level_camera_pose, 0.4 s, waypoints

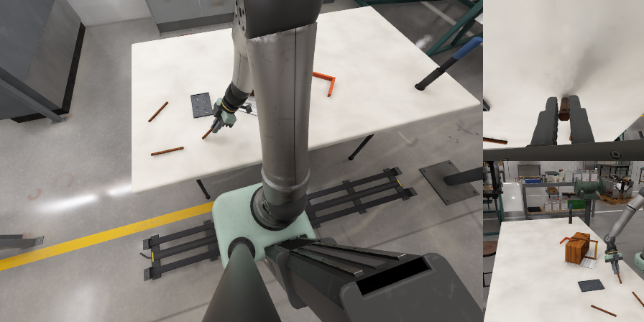R -116 580 410, -53 82 -20, 35 0 -94, 12. Base. Camera 629, 0 91 40, 100 0 0
R471645352447582480535500406012 B500500500

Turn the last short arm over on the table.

R473647353463592486535500406010
